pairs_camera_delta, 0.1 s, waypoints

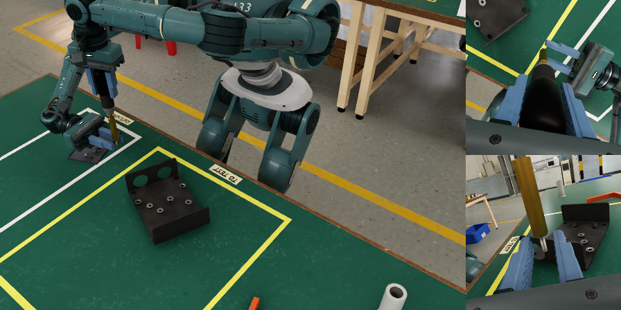R -309 -34 1189, 88 30 -36, -47 58 -66, 24. L -302 -153 1079, 1 74 67, -95 -20 25, 36. Base. Camera 867, -1 -76 -65

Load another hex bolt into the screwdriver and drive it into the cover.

R: position x=+0 y=+0 z=+0 | L: position x=+2 y=-12 z=-12 rotation rx=+0.2 ry=+0.3 rz=-0.3 grip=-36 | base forward=+0 left=+0 turn_left=+0.0
